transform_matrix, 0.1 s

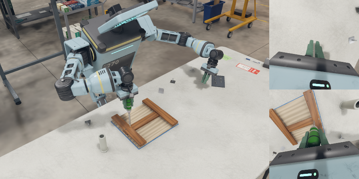R 456 -186 211, 0 0 -100, -12 -99 0, 31. L 479 459 85, -5 -39 -92, -99 -10 9, 8. Base. Camera 1340 -779 1122, -65 47 -60, 61 79 -4
right matrix: 0.992 -0.124 -0.004 0.456 -0.124 -0.992 0.004 -0.186 -0.004 -0.003 -1.000 0.211; gripper: 0.031
left matrix: 0.124 -0.991 -0.048 0.479 -0.918 -0.096 -0.386 0.459 0.378 0.093 -0.921 0.085; gripper: 0.008
base: 0.000 0.000 0.000

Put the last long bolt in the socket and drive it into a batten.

right matrix: 0.992 -0.125 -0.005 0.456 -0.125 -0.992 0.003 -0.186 -0.005 -0.003 -1.000 0.212; gripper: 0.000
left matrix: -0.259 -0.965 -0.036 0.478 -0.932 0.259 -0.254 0.508 0.255 -0.032 -0.966 0.079; gripper: 0.009
